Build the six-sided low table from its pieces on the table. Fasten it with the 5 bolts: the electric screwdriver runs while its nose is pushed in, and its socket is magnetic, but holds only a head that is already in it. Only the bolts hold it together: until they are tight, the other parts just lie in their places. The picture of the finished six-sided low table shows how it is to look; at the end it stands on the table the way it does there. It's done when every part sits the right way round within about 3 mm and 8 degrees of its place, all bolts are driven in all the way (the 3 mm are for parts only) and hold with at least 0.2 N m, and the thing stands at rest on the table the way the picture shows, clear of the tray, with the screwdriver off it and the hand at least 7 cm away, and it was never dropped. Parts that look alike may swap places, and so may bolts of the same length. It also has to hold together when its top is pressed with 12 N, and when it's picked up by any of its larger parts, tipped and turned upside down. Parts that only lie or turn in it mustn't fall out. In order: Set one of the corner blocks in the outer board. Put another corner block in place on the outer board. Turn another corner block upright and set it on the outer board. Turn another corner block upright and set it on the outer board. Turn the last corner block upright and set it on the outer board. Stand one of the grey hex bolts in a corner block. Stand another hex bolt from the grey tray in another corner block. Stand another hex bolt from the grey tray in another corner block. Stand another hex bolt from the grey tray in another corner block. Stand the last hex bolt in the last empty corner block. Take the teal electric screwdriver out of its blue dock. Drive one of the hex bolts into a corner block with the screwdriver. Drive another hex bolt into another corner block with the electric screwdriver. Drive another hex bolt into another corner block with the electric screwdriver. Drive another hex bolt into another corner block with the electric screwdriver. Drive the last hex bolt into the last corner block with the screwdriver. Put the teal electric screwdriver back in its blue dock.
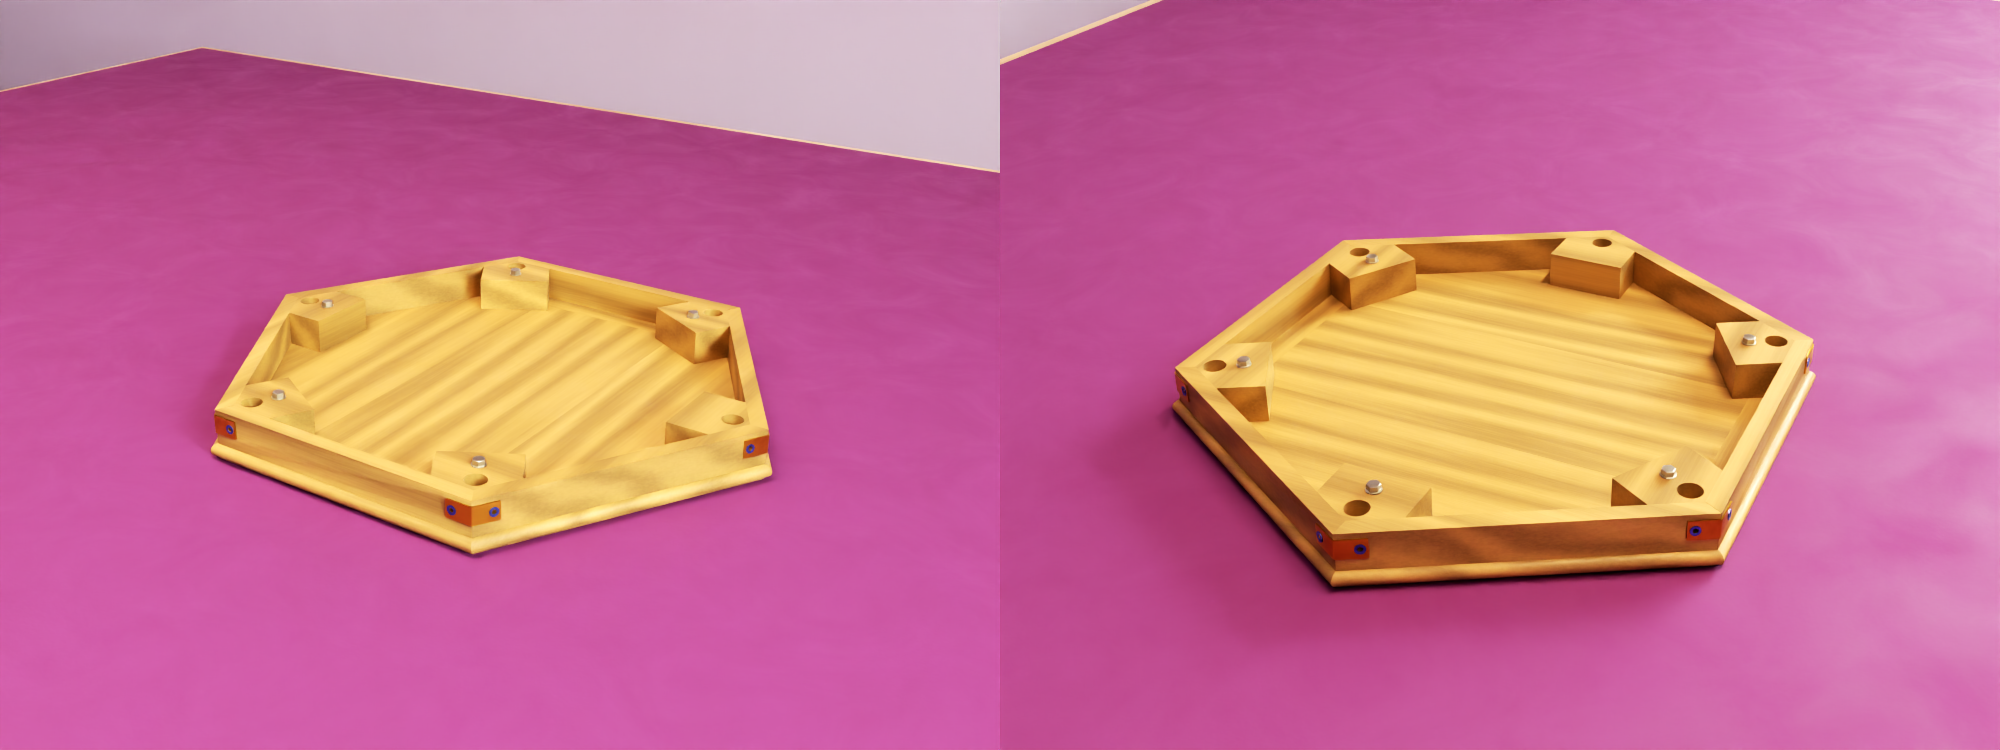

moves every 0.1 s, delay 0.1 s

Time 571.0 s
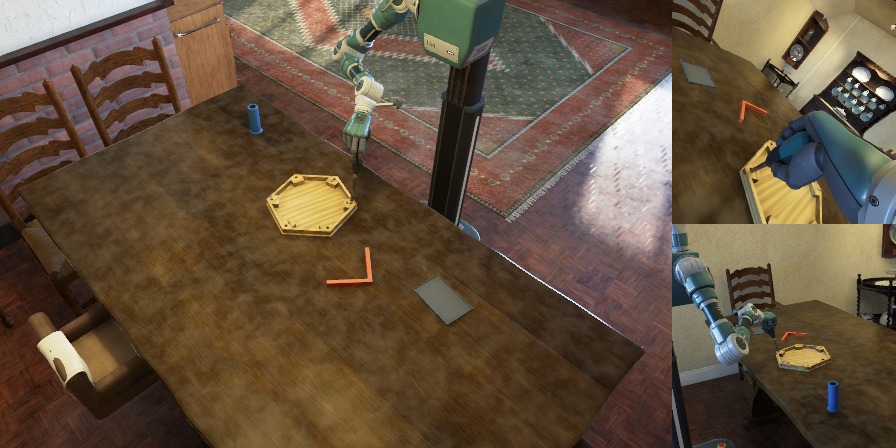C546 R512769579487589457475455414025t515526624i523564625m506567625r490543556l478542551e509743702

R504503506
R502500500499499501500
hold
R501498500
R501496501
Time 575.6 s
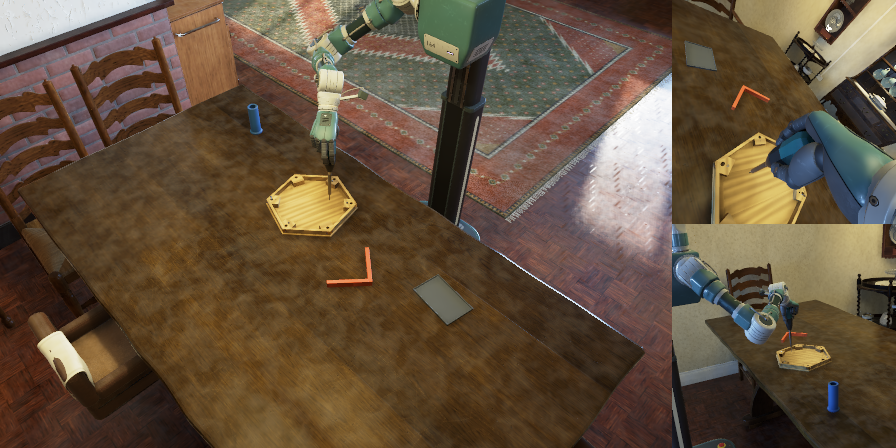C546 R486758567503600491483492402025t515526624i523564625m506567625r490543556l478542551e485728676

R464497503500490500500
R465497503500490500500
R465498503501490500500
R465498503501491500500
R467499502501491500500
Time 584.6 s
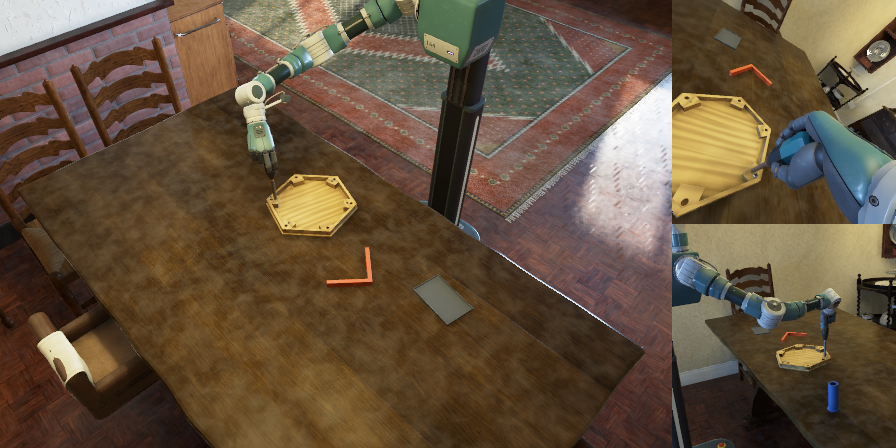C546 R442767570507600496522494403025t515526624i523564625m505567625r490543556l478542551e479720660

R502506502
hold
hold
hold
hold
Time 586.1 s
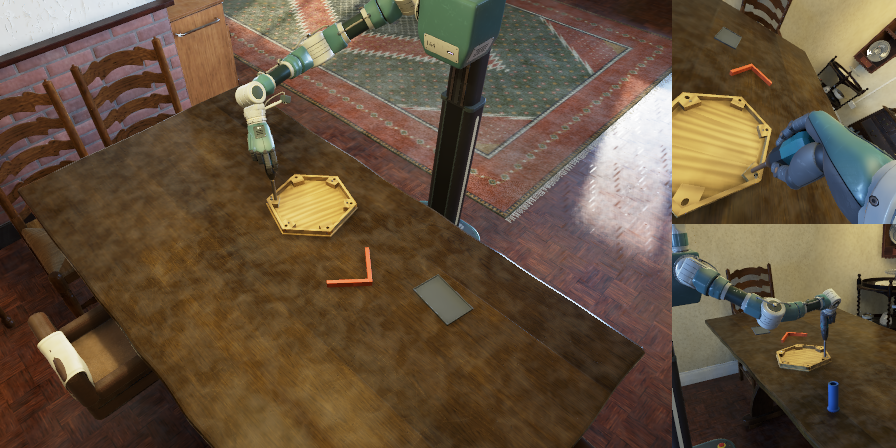C546 R443768570507600496522494403025t515526624i523564625m505567625r490543556l478542551e480720660

R501506501
hold
hold
hold
Rt505530490i498491497
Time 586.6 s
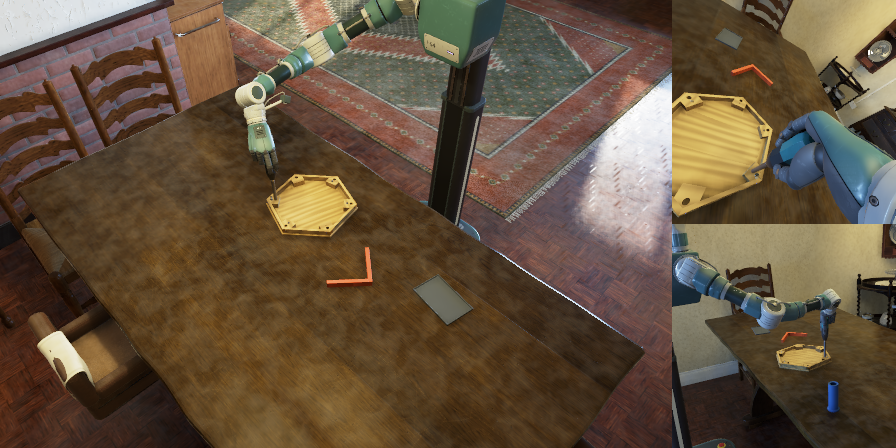C546 R443768570507600496522494403025t512525624i524563625m506567625r490544556l478542551e480720660

hold
hold
hold
R502506502
hold
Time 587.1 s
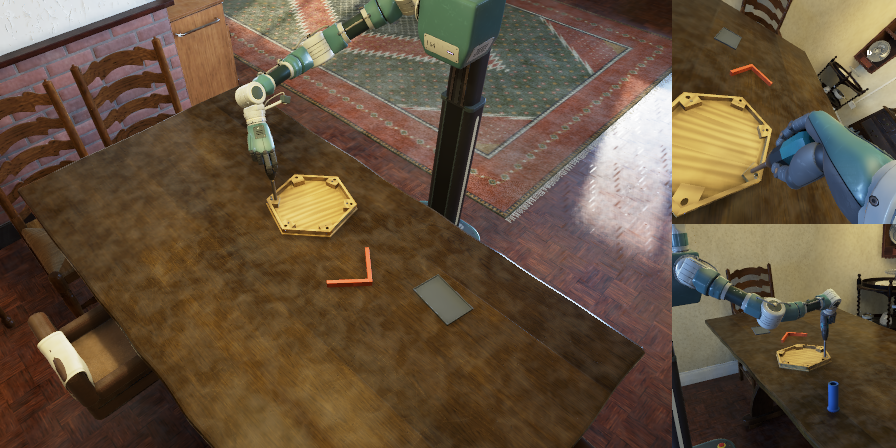C546 R443768570507600495522494403025t514526624i523563625m506567625r490543556l478542551e480720660

hold
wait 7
Re530539473
hold
hold
hold
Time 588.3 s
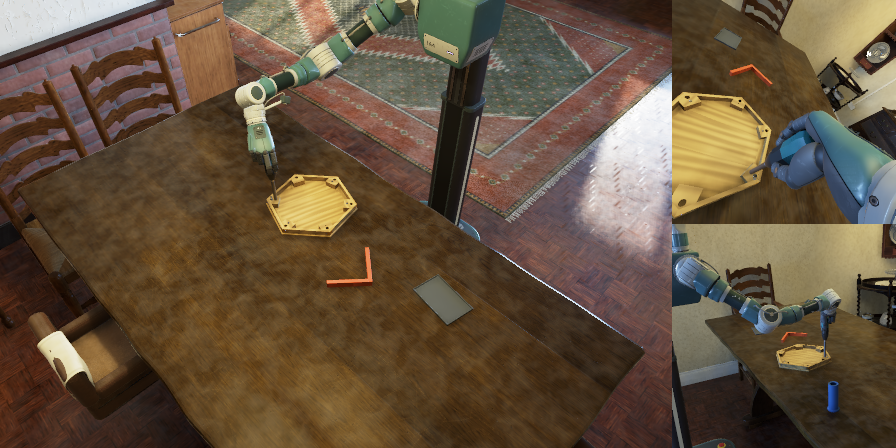C546 R443768570507600495522494403025t512526624i523563625m506568625r490544556l478542551e487729653

R500504502t505530490
R500501501t507530490
R501500504499500500500t504529490
R500501512494500499500i498488496
R498503519488500498500
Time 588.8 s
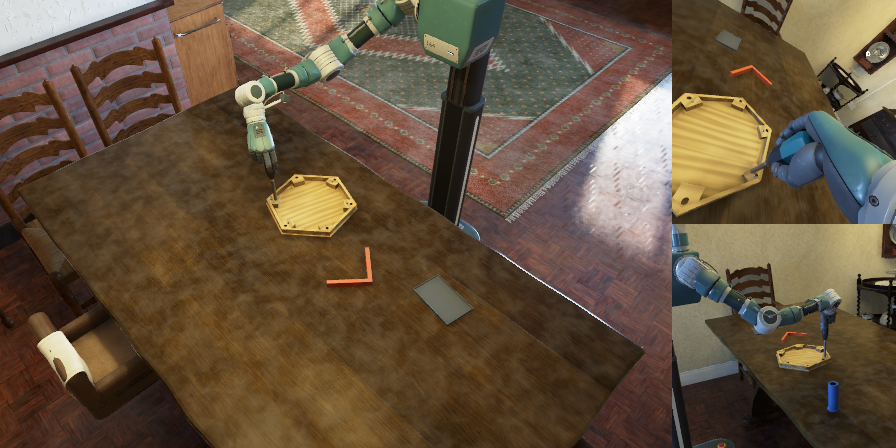C546 R442767572508599492522490403025t515526624i523564625m505568625r490543556l478542551e487730656

R497505523485501497500
R496506524485501497500
R496507524485500497500
R496508522486500497500
R497508517489500497500
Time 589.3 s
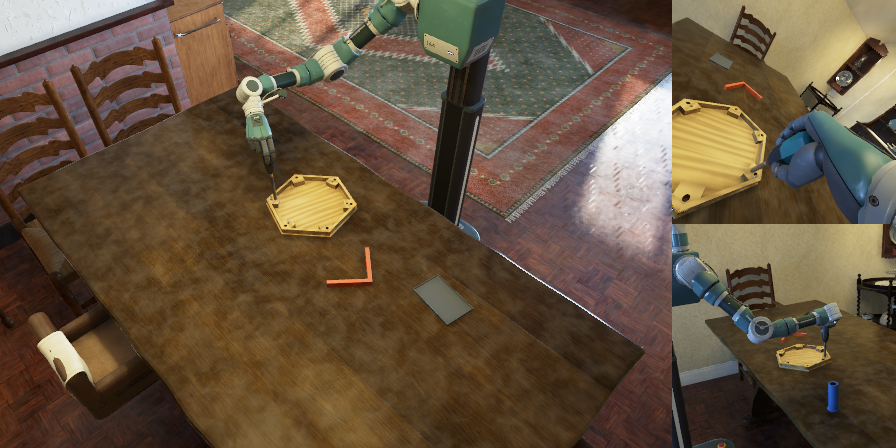C546 R440769581513594467521465409025t515526624i523564625m505568625r490543556l478542551e491736665

R499506512492500498500
R501503506t501529489
R502500502
R502497501
R502495502
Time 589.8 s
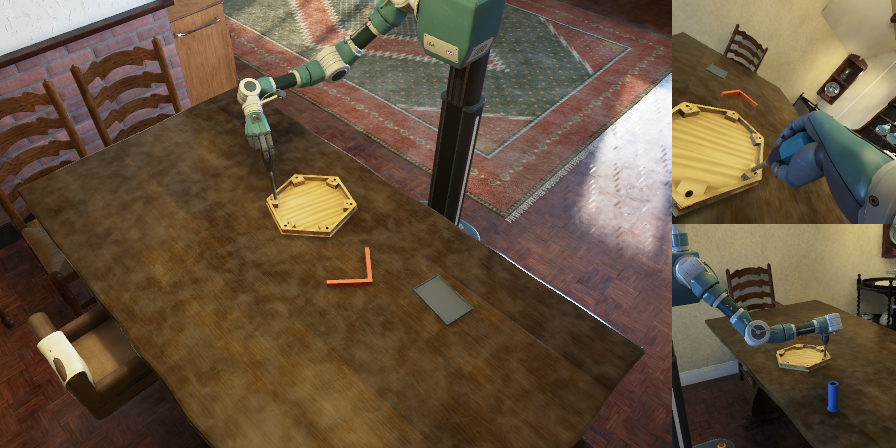C546 R439770585515590458520456412025t515526624i523564625m505568625r490543556l478542551e493738669

R501493503
R501492503
hold
hold
hold
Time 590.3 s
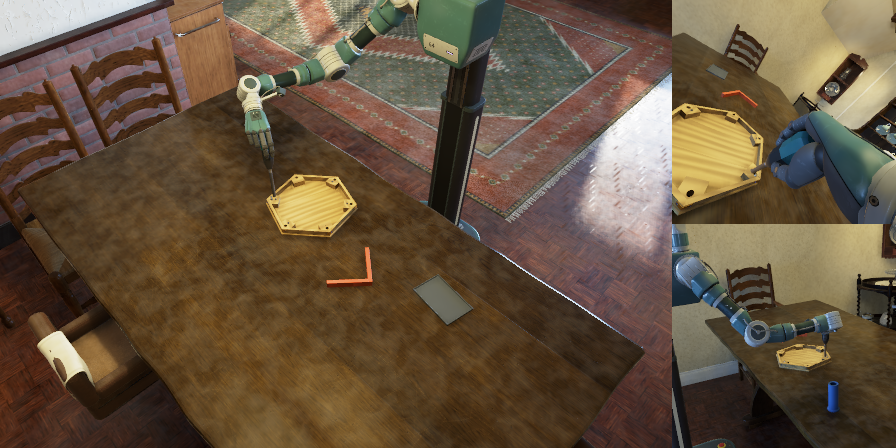C546 R439768586515590459520456412025t515526624i523564625m505567625r490543556l478542551e493738670

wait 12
Rt501529489
hold
hold
hold
hold
hold
Rt500529490
hold
Ri499489496
hold
hold
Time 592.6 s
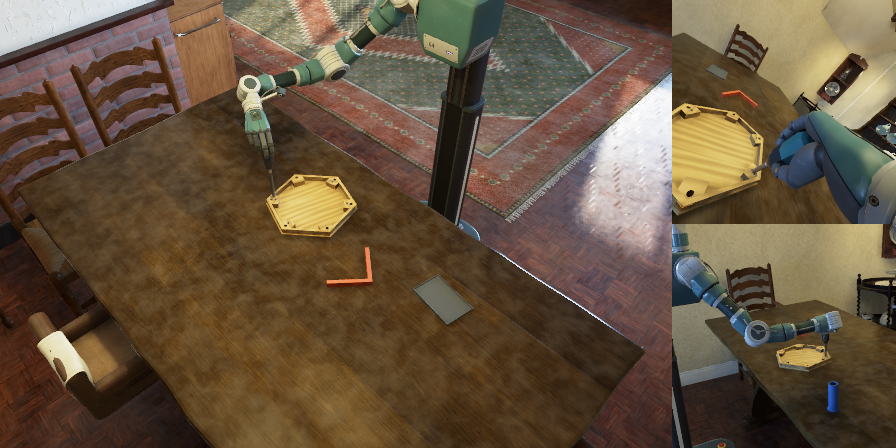C546 R439768586515590459520456412025t514526624i523563625m505567625r490543556l478542551e493738670

Rt502530489i498490497
hold
hold
hold
Rt503530489
hold
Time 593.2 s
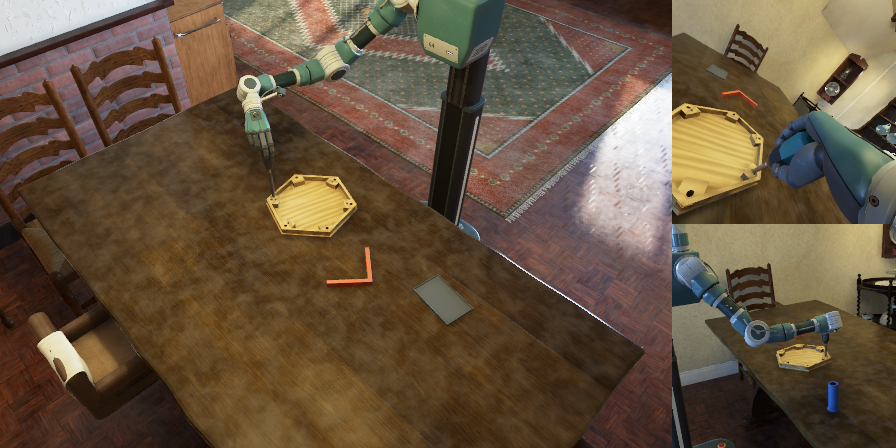C546 R439768586515590459520456412025t514526624i523563625m505567625r490543556l478542551e493738670

hold
hold
hold
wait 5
R504497498501502501500
R509494494504504502500
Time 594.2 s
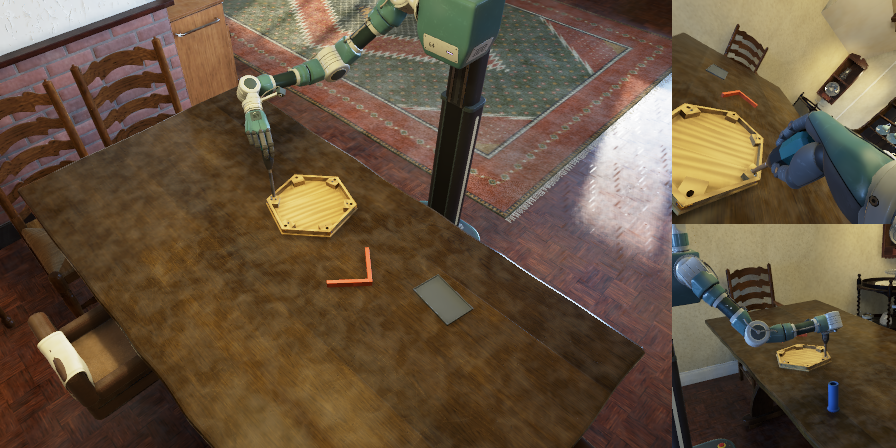C546 R439768586515590459519456412025t514526624i523563625m505567625r490543556l478542551e493739670

R514493490508507503500
R517491486510510503500
R519491483511511504500
R519491480512512504500
R518492478512512503500
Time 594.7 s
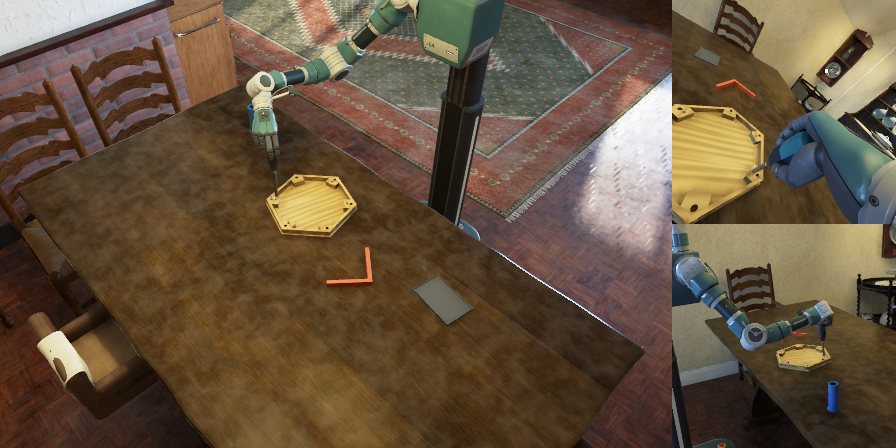C546 R446765580504596473507472404025t514526624i523563625m505567625r490543556l478542551e495741673

R517492478512513502500i498489496
R515493478513513502500
R513494478514513502500
R511495477513512501500
R509496478512512500500
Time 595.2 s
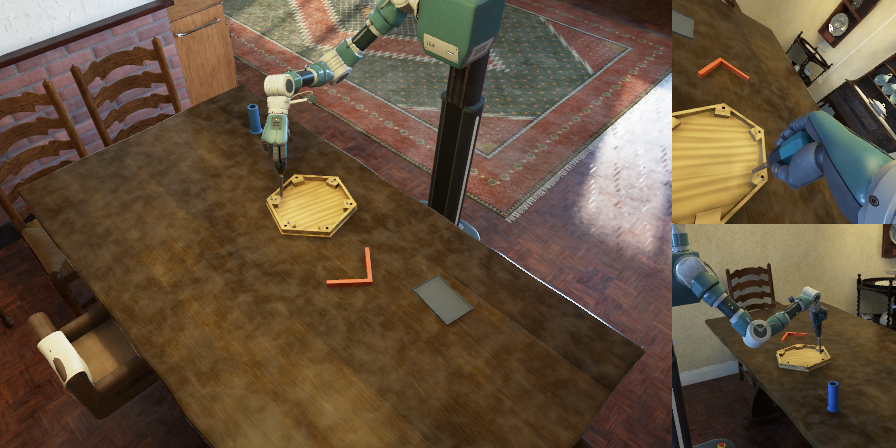C546 R453763569497600496484496401025t514526624i523564625m505567625r490543556l478542551e494739661

R507497481511511500500
R505498485509509500500
R504498490506506500500
hold
hold
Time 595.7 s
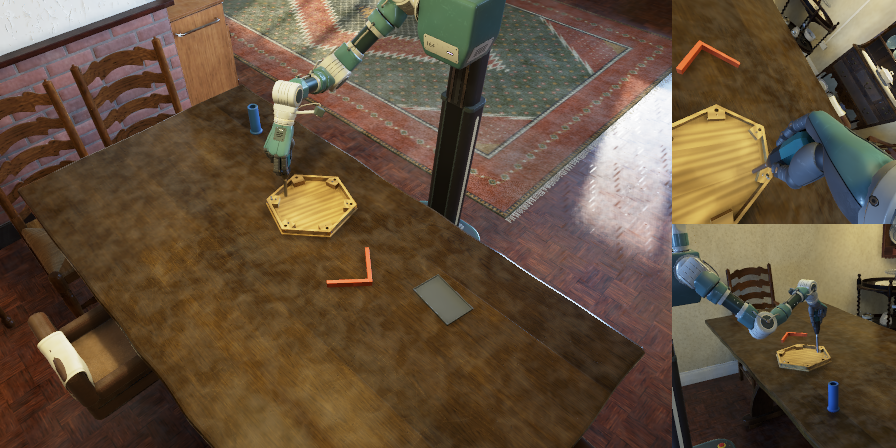C546 R455763561499599513469512406025t514526624i523564625m505568625r490543556l478542551e493736650

hold
hold
hold
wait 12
R497499501
R489499502
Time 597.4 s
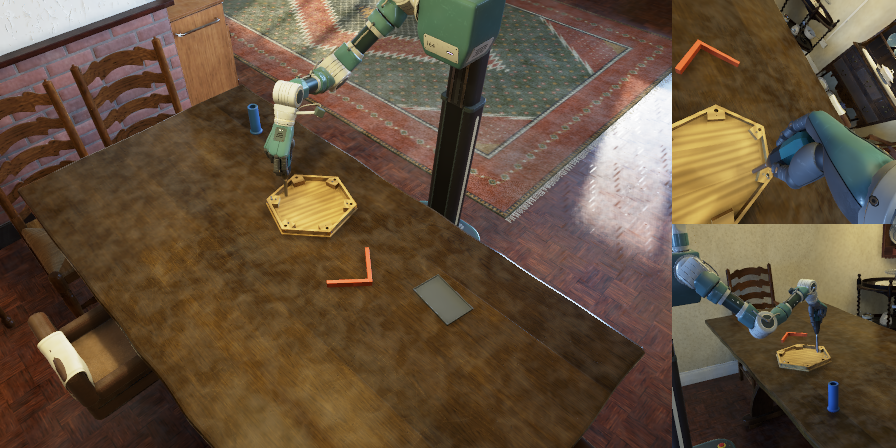C546 R455763561499599512469512406025t514526624i523564625m505567625r490543556l478542551e493736651

R483500503
R483499503t503530489
R485499503
R488499503
R490499502
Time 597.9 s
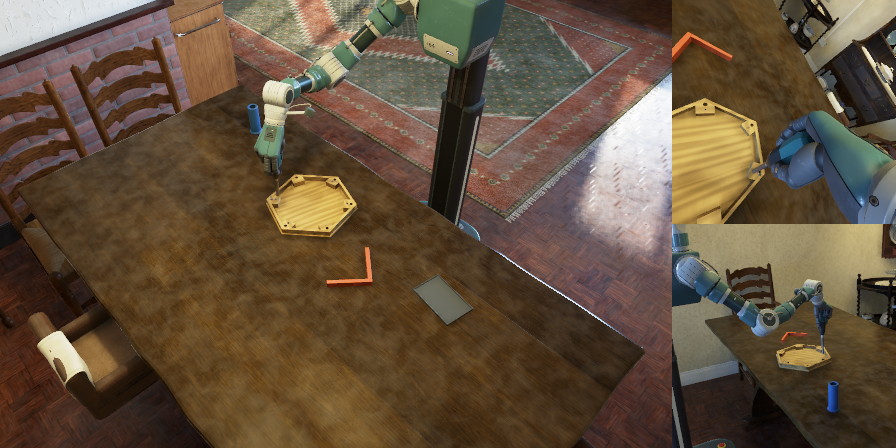C546 R446763563499599513469512406025t515526624i523564625m505567625r490543556l478542551e490733650

R492498502
R495498501
hold
hold
hold
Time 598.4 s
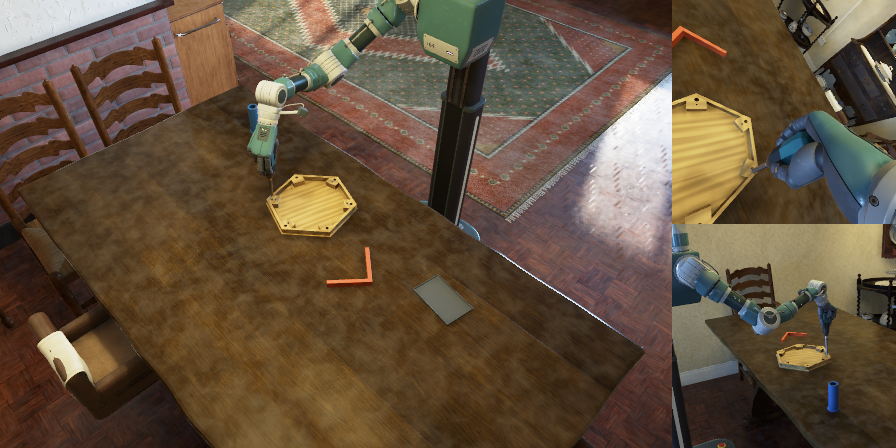C546 R443764564499599512469512406025t515526624i523564625m505567625r490543556l478542551e490732650

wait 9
Rt502529489
hold
R502499501
R501501501
R501502501
R500501501
R500500500
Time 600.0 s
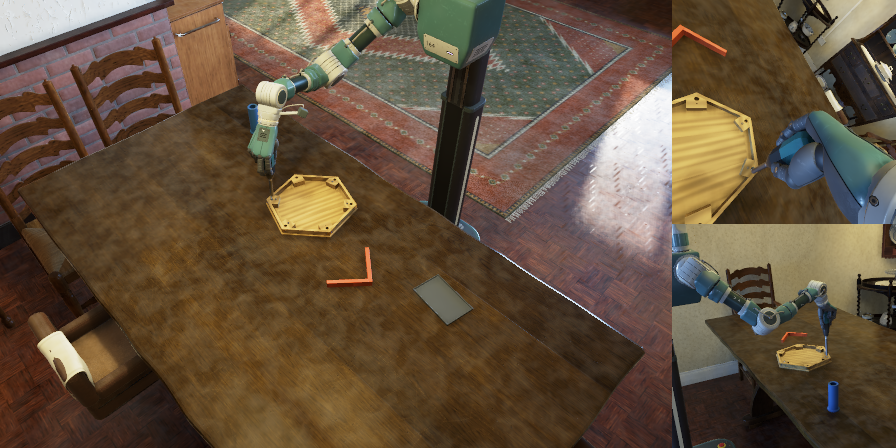C546 R443765564499599513469512406025t515526624i523564625m505568625r490543556l478542551e490732650

R500500500
R501500500t501529489
hold
R501500500
R501500500
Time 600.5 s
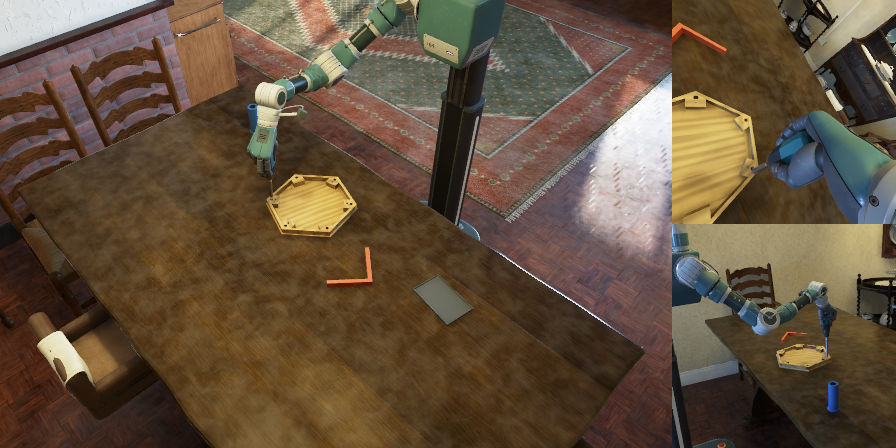C546 R442766564499599513469512406025t515526624i523564625m505568625r490543556l478542551e490732650

R501500500
R501500500
hold
R502498500
hold
hold
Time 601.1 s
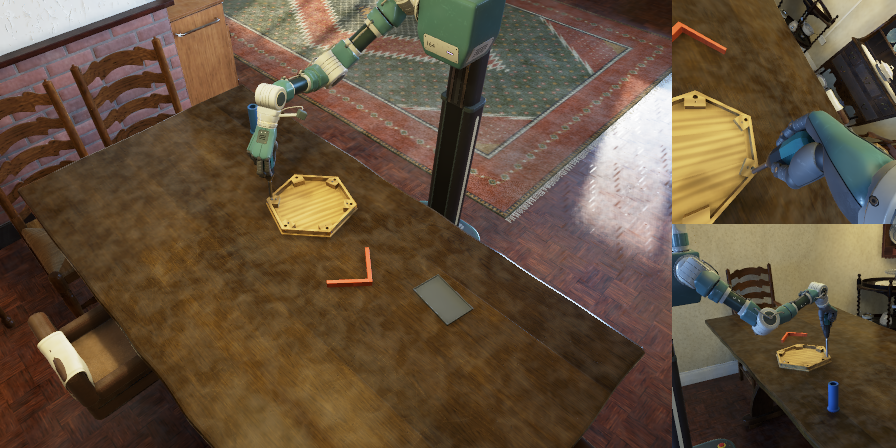C546 R442766564499599513469512406025t515526624i523564625m505568625r490543556l478542551e490732650

hold
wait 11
R501498506496500500500
R500497516489499499500
R498497525484499498500
R498498528483499498500
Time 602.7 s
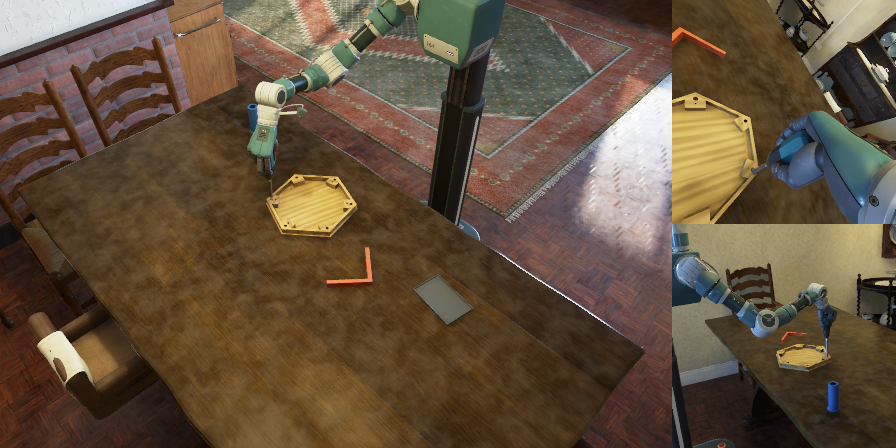C546 R442766566499600506470505405025t514526624i523564625m505568625r490543556l478542551e491735655

R499499522486504498500
R500500511492511499500
R501500502497515499500
R501500499499517499500
R501499500499518499500i499489497
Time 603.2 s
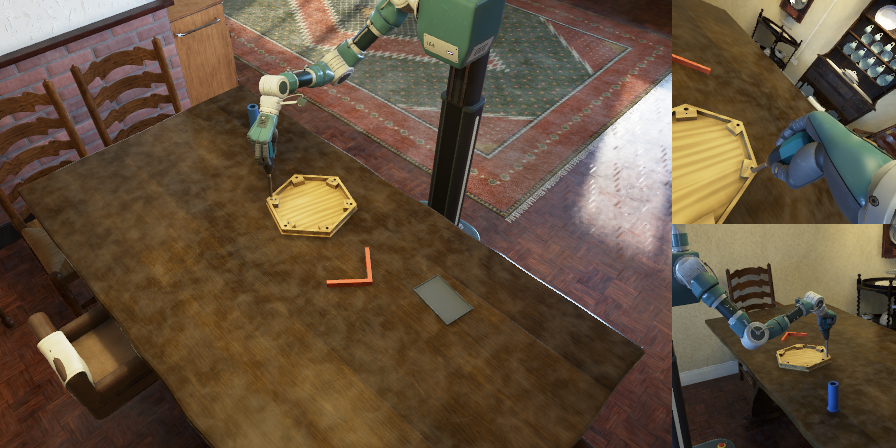C546 R441765574501599485455486412025t514526624i523564625m505568625r490543556l478542551e497743668

R501499501499518498500
R501499501500518498500
R501499500500518499500
R502499500499518499500
R501499500499518499500
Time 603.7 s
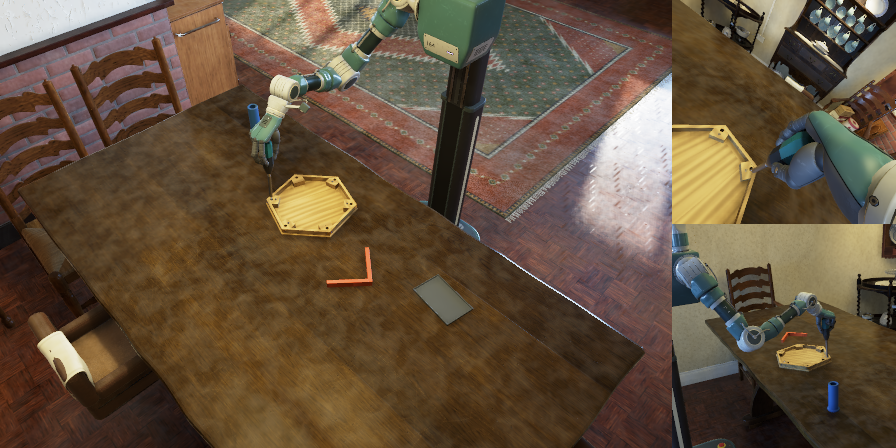C546 R440765575498599483429487431025t514526624i523564625m505568625r490543556l478542551e503747665

R501500500500518499500
R501500500500517498500
R501499501499517498500
R501499501499518499500
R502499500500518499500
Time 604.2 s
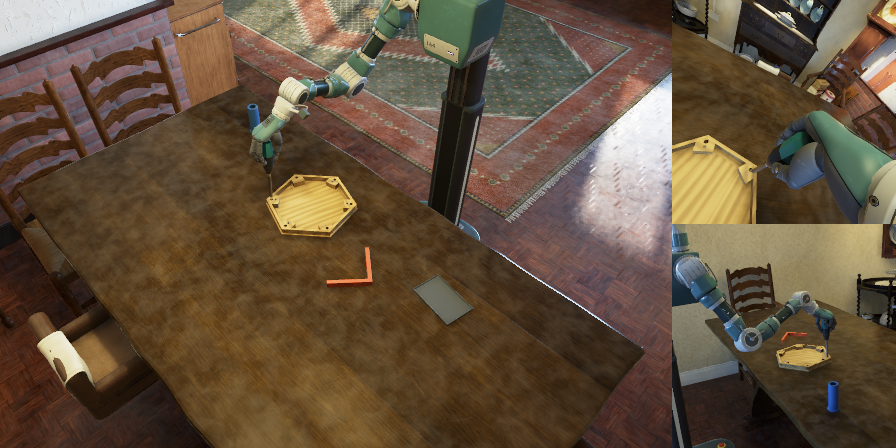C546 R440765575496598482410488458025t514526624i523564625m505568625r490543556l478542551e509750658

R501499500500518498500i498489496
R501499500500518498500e504500486
R501499501500517498500e498497491
R501499501499517498500e497496491
R501499501499518498500e497495489
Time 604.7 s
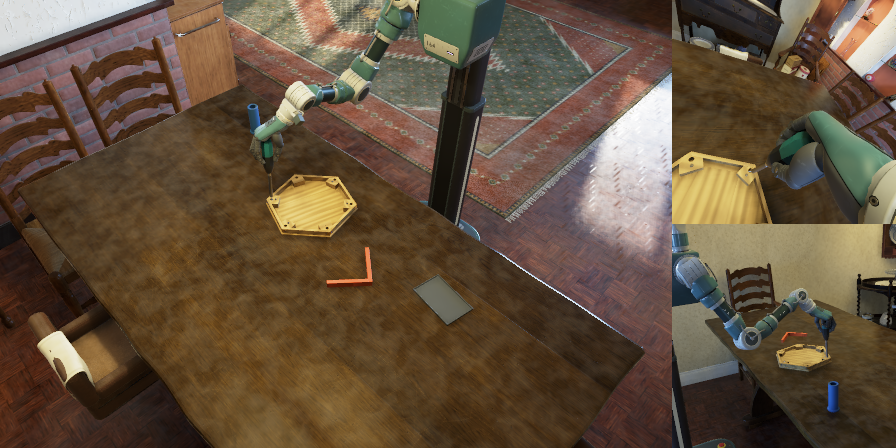C546 R440765575493598482401491489025t514526624i523564625m505568625r490543556l478542551e510750652

R501499500499511499500
R501500502499499500500
R501500504499490501500
R502500505498485502500e494501523
R502500504498483502500
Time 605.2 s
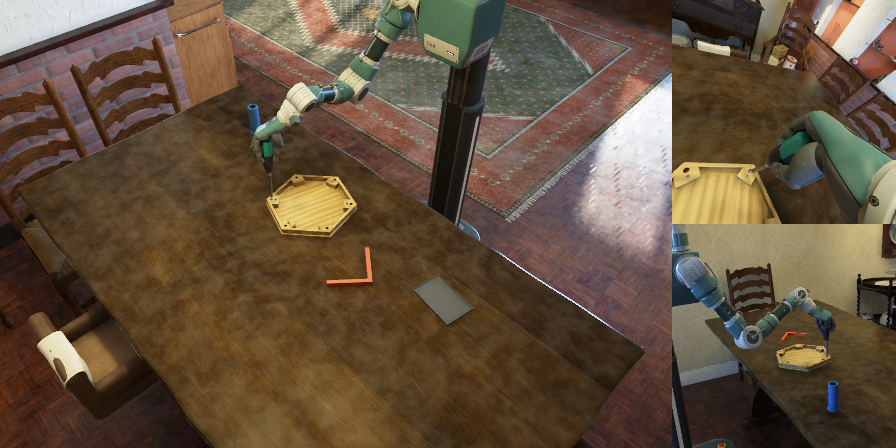C546 R439765576493598480401492493025t514526624i523564625m505568625r490543556l478542551e509750656

R502501505498482503500
R501501505497483503500
R501501507496483502500
R500503511493486502500
R499505517488489501500
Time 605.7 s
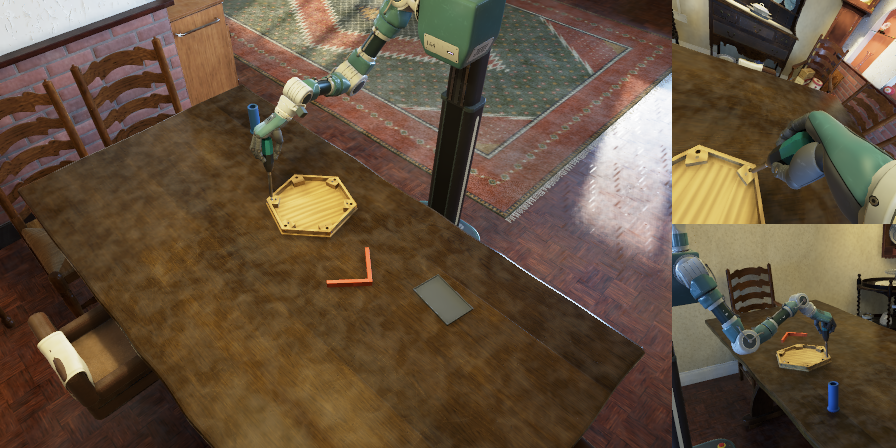C546 R440766579496596472408486464025t514526624i523564625m505568625r490543556l478542551e507750670

R500507522485491501500
R500509523484492501500
R500507517487495501500
R500504508493498500500
hold
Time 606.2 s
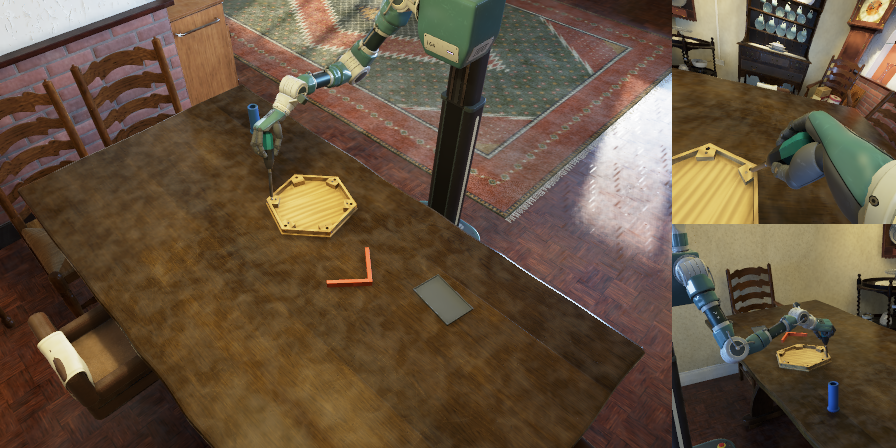C546 R439769588500587451413475457025t515526624i523564625m505568625r490543556l478542551e511751685

hold
R501499500
R501498501
R501495496503500500500
R502492488509500501500
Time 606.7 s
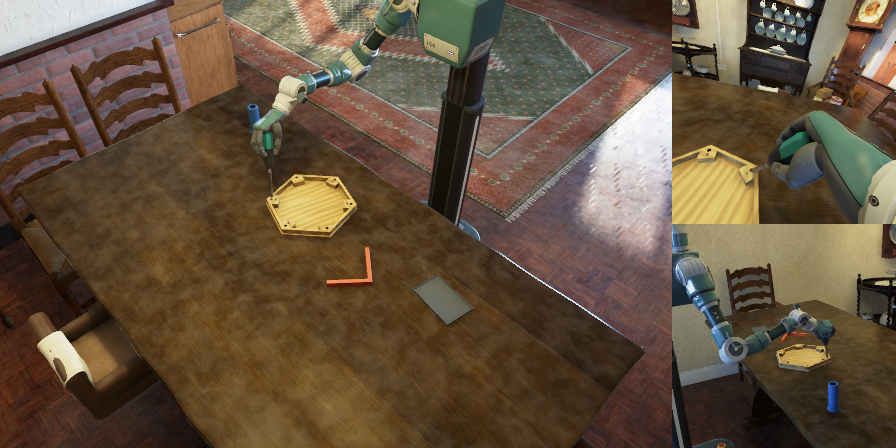C546 R439769588500586449414475457025t514526624i523564625m505568625r490543556l478542551e511750686

R502490480513500501500
R503490478515500501500
R503490478515500501500
R502490479514500501500
R502491478514500501500
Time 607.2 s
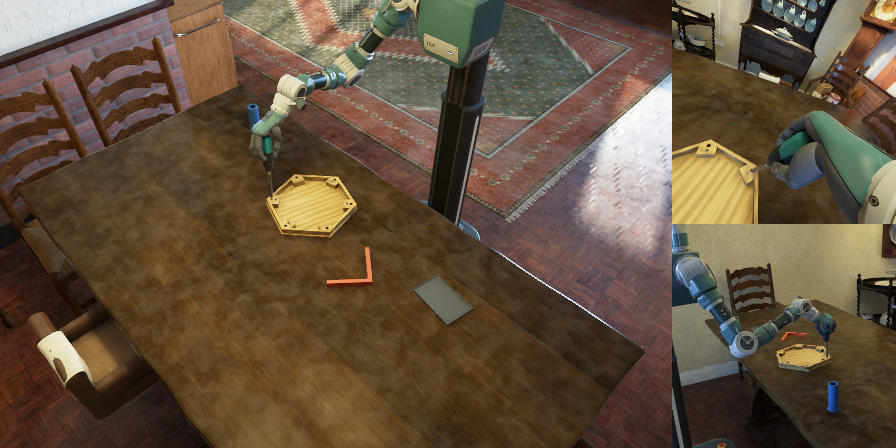C546 R439766578500596471414485452025t514526624i523564625m505568625r490543556l478542551e503747670

R502491478514500501500
R502490483511500500500
R502487493
R502487500
R501487502
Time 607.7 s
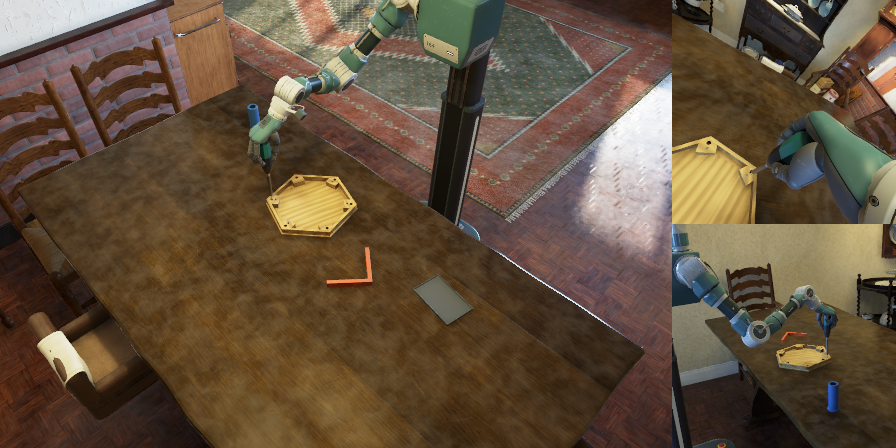C546 R439761571500599488414494450025t514526624i523564625m505568625r490543556l478542551e498742659

R503490497
R509493492
R515497488t502529489
R517497486
R517497486
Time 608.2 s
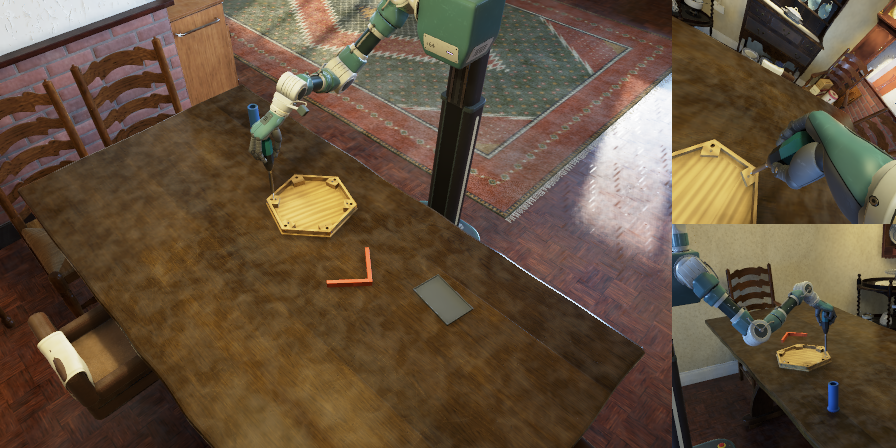C546 R443758568499599488414493450025t514526624i523564625m505568625r490543556l478542551e499743656

R516496487
R516497488
R515496489
R512497491
R507498495
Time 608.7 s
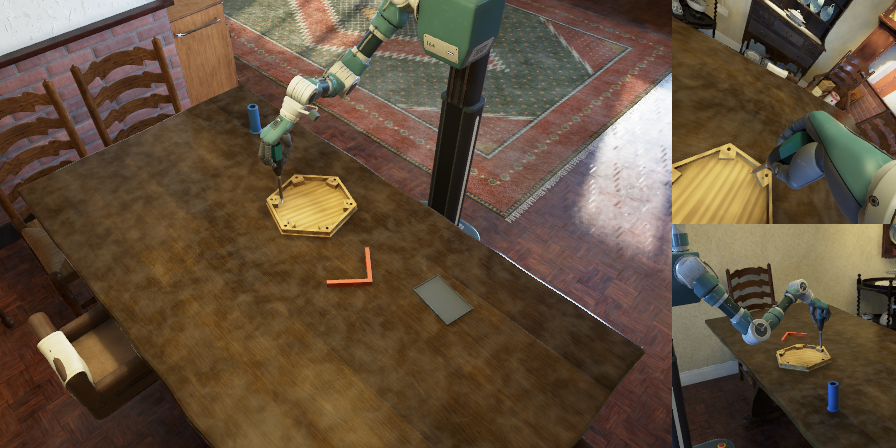C546 R450757561499599488414493450025t514526624i523564625m505568625r490543556l478542551e501743651

hold
hold
hold
hold
hold
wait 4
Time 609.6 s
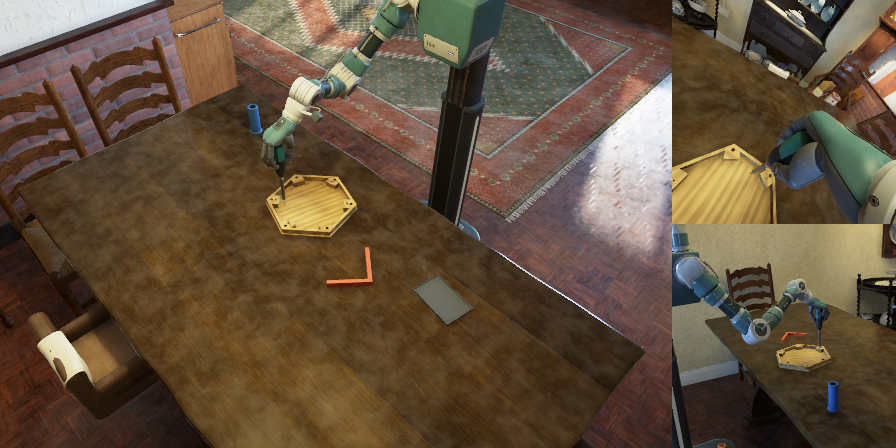C546 R451758561500599488414493450025t514526624i523564625m505568625r490543556l478542551e501743651

hold
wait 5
R502498499
R511498494501496501500
R521498487501492501500
R529497482501489500500
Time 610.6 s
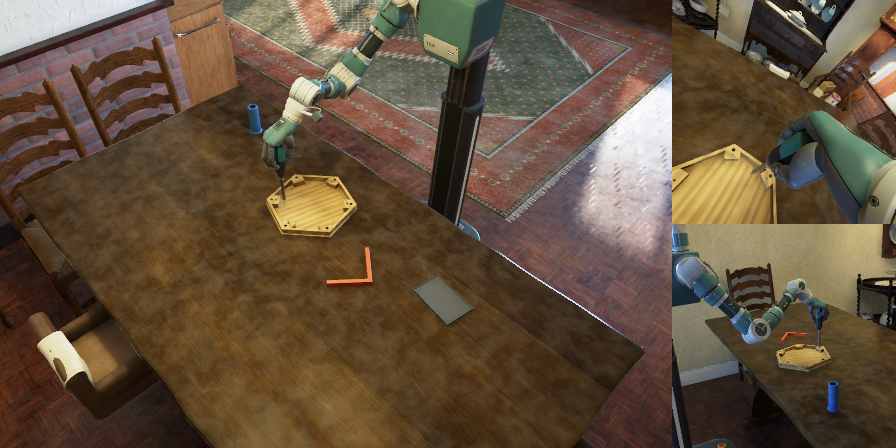C546 R452758560499599488415493448025t514526624i523564625m505568625r490543556l478542551e501743651

R533497480501487500500e501499492
R534498479501487500500
R534499480500487500500
R532500481500488500500
R529501483501489500500
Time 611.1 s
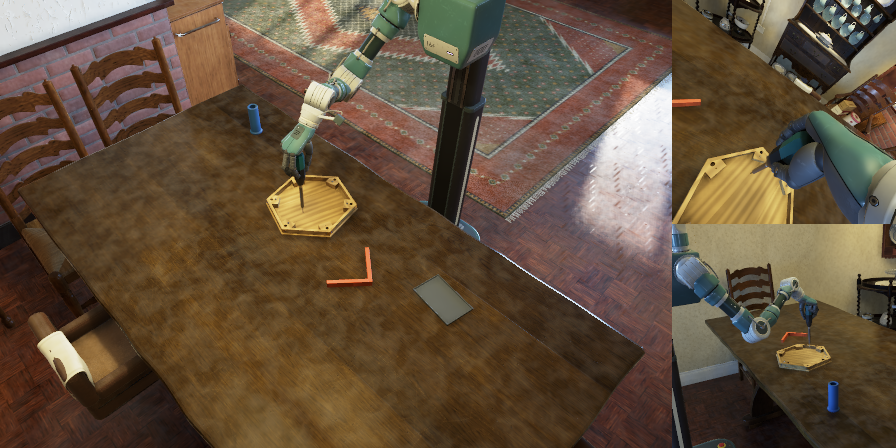C546 R470757548502599490430494429025t514526624i523564625m505568625r490543556l478542551e504744645

R526501484501490500500e498495493
R524500486500491501500e492492496
R519500489500493501500
R517501491500494500500m501482492
R515501492500495500500e498496495
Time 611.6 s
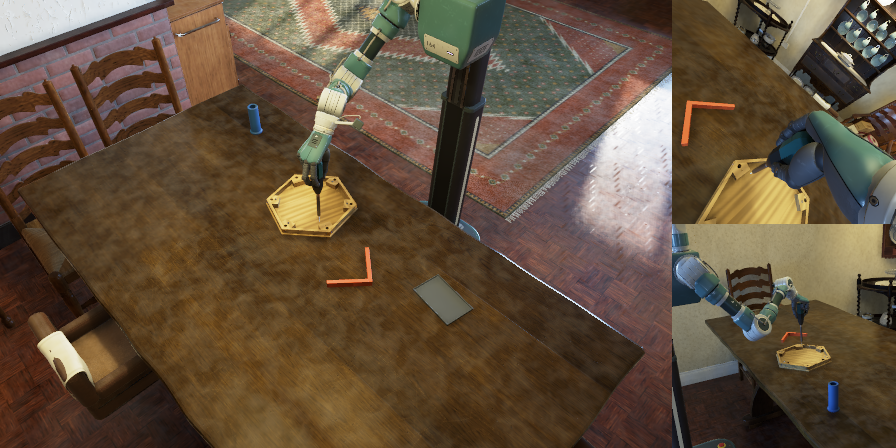C546 R482759541502600491442494419025t514526624i523564625m505568625r490543556l478542551e503742642

R512500493500496500500
R506498497500498500500m499483493e495495498
hold
hold
R502499500t503530489
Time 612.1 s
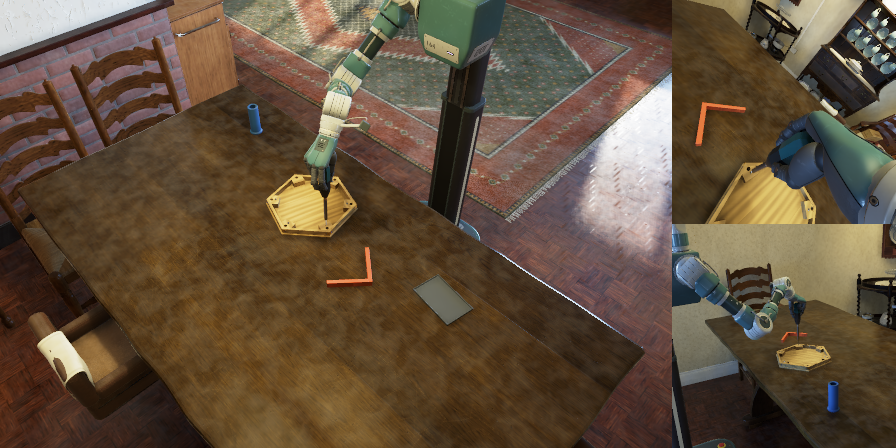C546 R485759539503600492446495416025t514526624i523563625m508568625r490543556l478542551e502741642

hold
hold
Rm498483493
hold
hold
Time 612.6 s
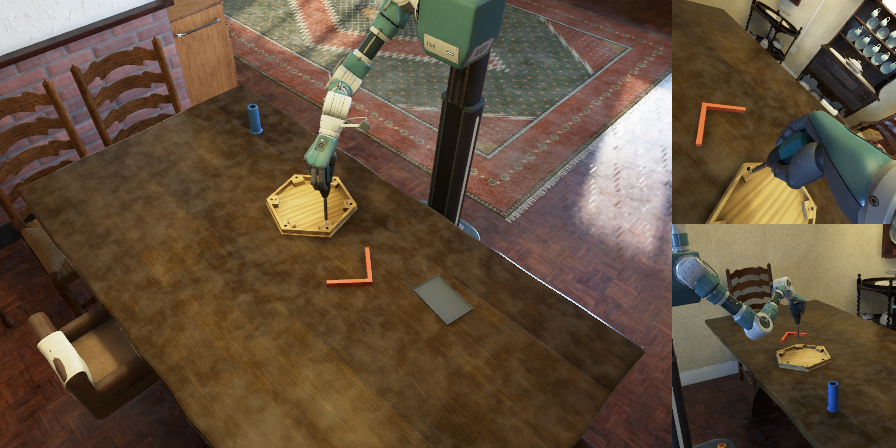C546 R485759539503600491446495416025t514526624i523563625m507568625r490543556l478542551e502741642

Rt503530489
Rm499482493
hold
hold
Rm500482492
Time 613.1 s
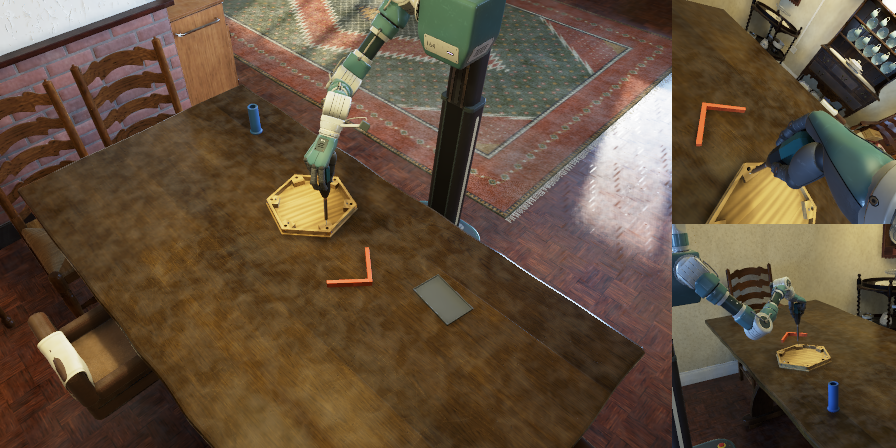C546 R485759539503600491446495416025t515526624i523564625m506568625r490543556l478542551e502741642

hold
hold
Rt503530489
Rm498483493
hold
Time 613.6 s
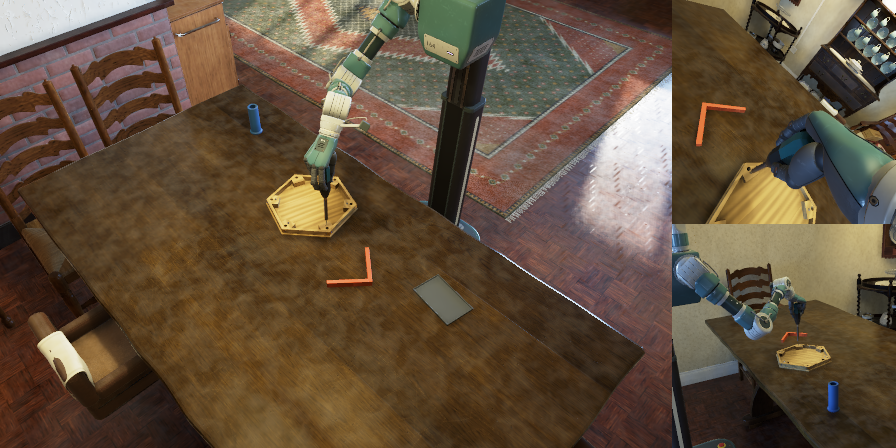C546 R485759539503600491446495416025t515526624i523564625m507568625r490543556l478542551e502741642

hold
Rm500482492
hold
R501498500
R499498501t503530489i498490497
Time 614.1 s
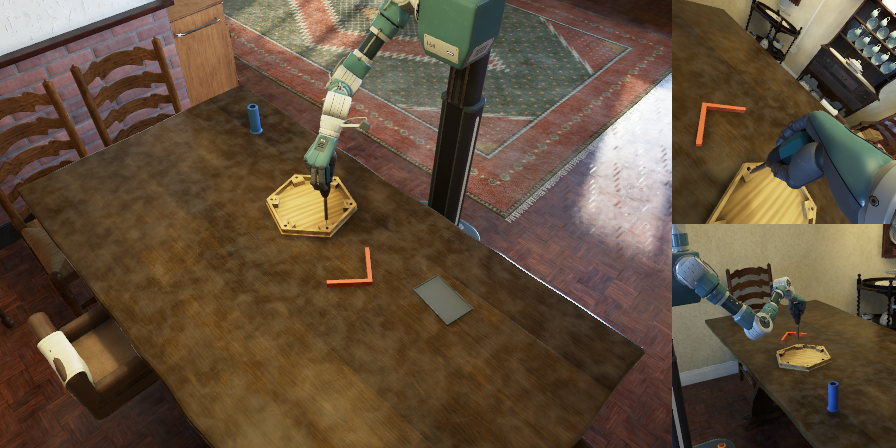C546 R485759539503600492446495416025t515526624i523564625m507568625r490543556l478542551e502741642

hold
R500498501
hold
hold
hold
hold
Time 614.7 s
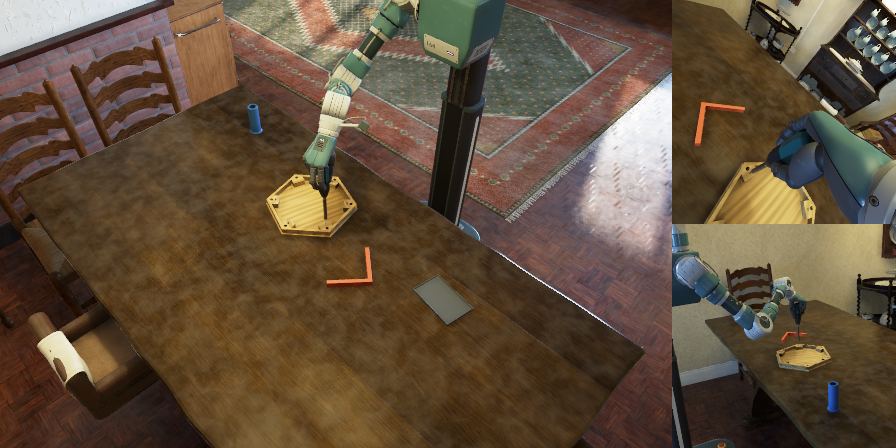C546 R485759539503600491446495416025t515526624i523564625m507568625r490543556l478542551e501741642

hold
hold
hold
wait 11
R501499501
R500500500
